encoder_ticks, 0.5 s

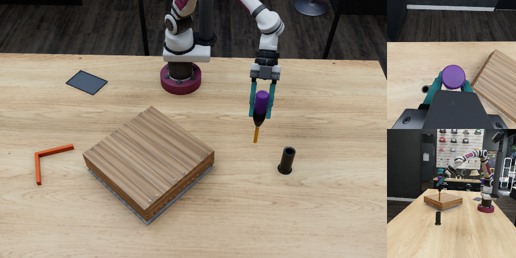R joints -42 24 87 -53 57 54, 460 265 288, 61 -7 -79, -12 -99 0, 36. Camera 1241 123 1080, -67 -4 -74, -5 100 -1
1569,2320,3038,1446,2699,2668,36

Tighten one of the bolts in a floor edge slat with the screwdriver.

1678,2269,3143,1386,2723,2792,1
